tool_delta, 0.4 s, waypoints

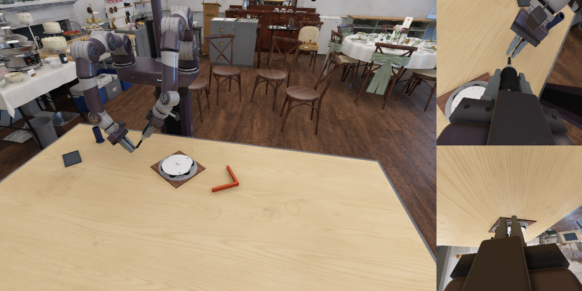R -431 708 919, 57 81 -9, 15 1 99, 12. L -327 588 903, -58 81 9, -15 -21 97, 37. Base. Camera 782, 1 59 80, 100 -2 0

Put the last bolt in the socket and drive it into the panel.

R472490510501496502492 L487490480508481499491 B500500500
